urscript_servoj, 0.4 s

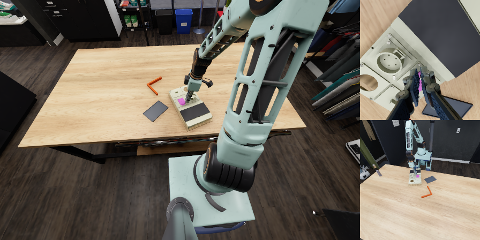R joints 20 29 23 117 -2 34 -80, 466 36 845, 3 17 -99, -99 16 0, 6. Torso joints 308. Base. Camera -14 129 1427, 50 -5 -87, -9 -100 0
servoj([0.3565, 0.5143, 0.3934, 2.0384, -0.0328, 0.5949, -1.3971])
rq_move(243)
set_torso([0.308])
set_base([0.000, 0.000, 0.0000])

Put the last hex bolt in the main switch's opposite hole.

servoj([0.3536, 0.5193, 0.3909, 2.0412, -0.0364, 0.5886, -1.3952])
rq_move(244)
